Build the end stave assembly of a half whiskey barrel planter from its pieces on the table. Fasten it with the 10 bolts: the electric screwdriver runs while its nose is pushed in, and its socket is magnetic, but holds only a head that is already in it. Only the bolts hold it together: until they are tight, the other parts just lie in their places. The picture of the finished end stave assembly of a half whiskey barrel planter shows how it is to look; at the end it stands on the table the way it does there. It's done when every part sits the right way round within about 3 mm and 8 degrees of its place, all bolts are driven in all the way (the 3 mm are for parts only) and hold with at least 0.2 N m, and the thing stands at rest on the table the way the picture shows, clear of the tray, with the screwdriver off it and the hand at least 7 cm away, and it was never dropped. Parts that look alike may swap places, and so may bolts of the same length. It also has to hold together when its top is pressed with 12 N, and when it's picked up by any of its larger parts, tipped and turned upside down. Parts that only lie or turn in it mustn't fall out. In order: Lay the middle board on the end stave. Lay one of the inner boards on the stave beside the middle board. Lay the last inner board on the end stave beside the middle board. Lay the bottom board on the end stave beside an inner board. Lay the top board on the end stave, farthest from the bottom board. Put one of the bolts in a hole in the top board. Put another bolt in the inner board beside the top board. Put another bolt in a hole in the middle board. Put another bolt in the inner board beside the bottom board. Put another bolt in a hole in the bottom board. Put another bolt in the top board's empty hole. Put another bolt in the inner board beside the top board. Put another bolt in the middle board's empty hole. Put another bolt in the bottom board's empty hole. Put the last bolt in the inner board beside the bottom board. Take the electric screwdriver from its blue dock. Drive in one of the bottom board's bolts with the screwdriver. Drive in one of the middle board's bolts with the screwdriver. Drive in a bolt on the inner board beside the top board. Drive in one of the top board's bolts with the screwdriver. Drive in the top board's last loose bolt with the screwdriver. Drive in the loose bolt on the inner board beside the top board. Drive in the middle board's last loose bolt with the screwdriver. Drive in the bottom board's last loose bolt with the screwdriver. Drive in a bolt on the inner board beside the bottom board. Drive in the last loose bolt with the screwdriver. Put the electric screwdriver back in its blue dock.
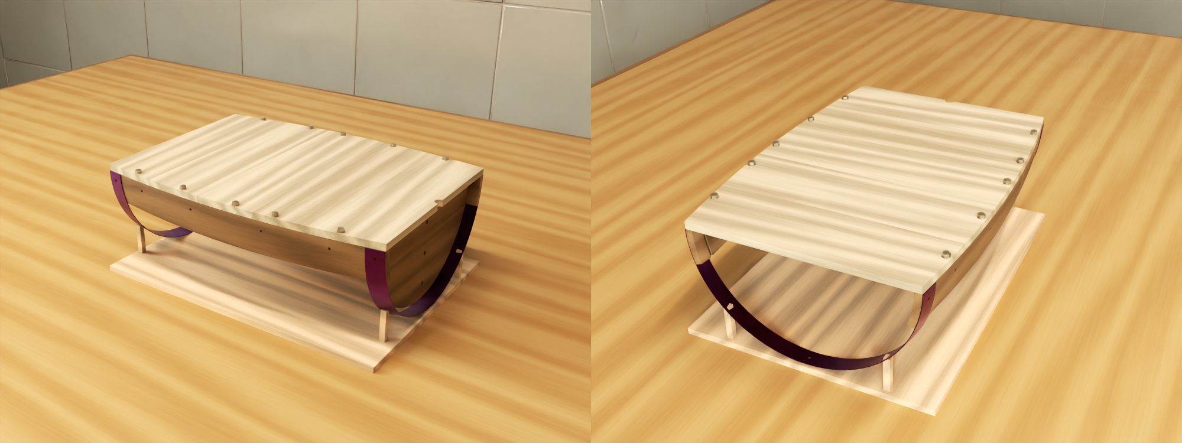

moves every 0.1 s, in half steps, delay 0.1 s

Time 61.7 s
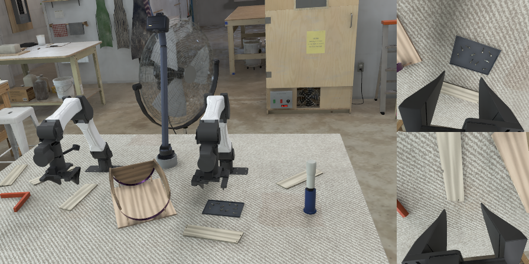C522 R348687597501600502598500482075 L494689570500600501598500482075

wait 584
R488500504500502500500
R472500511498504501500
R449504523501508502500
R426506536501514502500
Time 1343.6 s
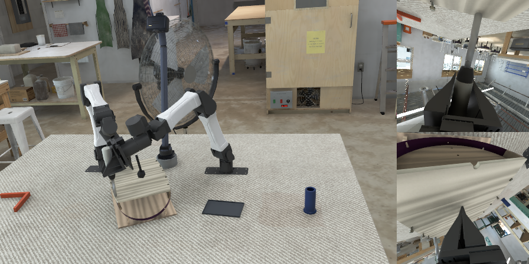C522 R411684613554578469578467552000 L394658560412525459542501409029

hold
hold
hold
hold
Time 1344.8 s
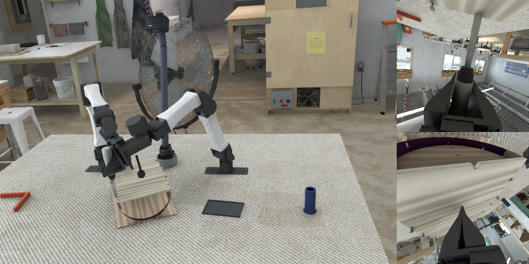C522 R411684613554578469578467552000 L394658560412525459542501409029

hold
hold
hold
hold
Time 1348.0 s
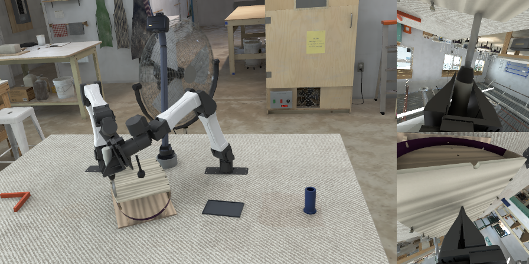C522 R411684613554578469578467552000 L394658560412525459542501409029

hold
hold
hold
hold
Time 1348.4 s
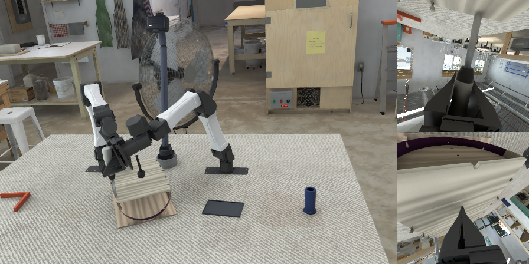C522 R411684613554578469578467552000 L394658560412525459542501409029

hold
hold
hold
hold
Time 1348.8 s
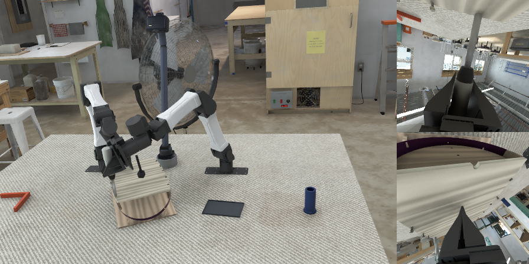C522 R411684613554578469578467552000 L394658560412525459542501409029

hold
L543684529
L530634518529496466500
L513560500513496486500
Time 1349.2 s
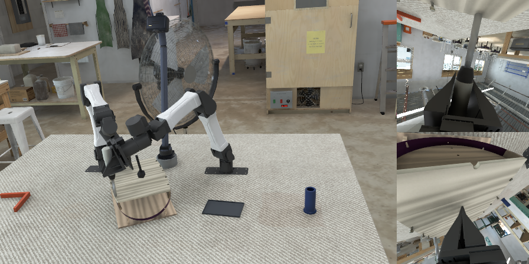C522 R411684613554578469578467552000 L394658560412525459542501409029

L501482488495496503500
L488410486479498520500
L489360483469498531500
L491322484462498539500
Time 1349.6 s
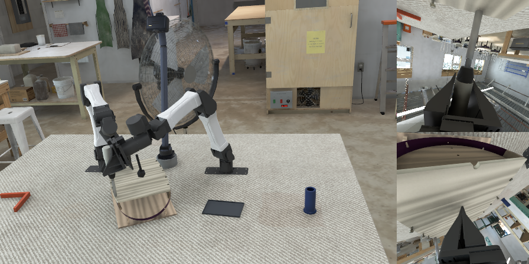C522 R411684613554578469578467552000 L394656560412523459542500409029

L492304489458498541500
L492298493
L499326494464498535500
L504380498477500524500
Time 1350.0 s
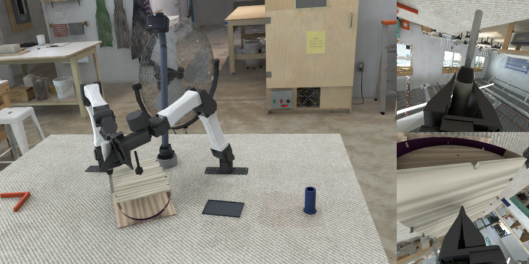C522 R411684613554578469578467552000 L393645559411515457543497410029

L502438499490500510500
L502478504500500500500
L503488501500500500500
L502476495496500505500
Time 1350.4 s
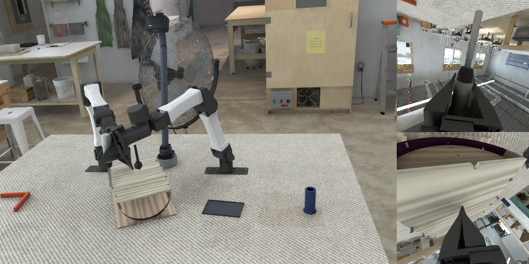C522 R411684613554578469578467552000 L394645560412519457543499410029

hold
L495450496488500511500
hold
hold
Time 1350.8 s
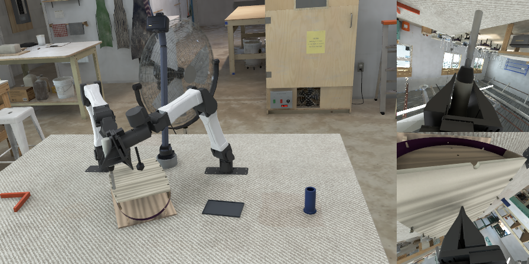C522 R411684613554578469578467552000 L395648560412522458543500410029

hold
hold
hold
hold
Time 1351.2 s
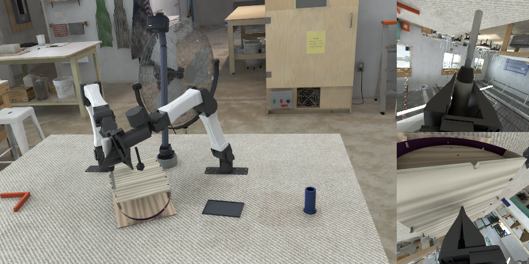C522 R411684613554578469578467552000 L395648560412522458543500410029

hold
hold
hold
hold
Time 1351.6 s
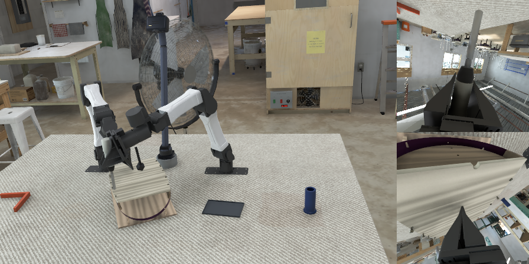C522 R411684613554578469578467552000 L395648560412522458543500410029

hold
hold
hold
hold
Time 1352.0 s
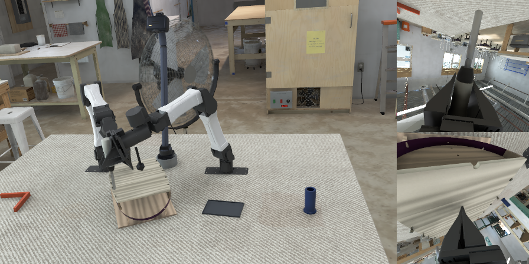C522 R411684613554578469578467552000 L395648560412522458543500410029

hold
hold
hold
hold
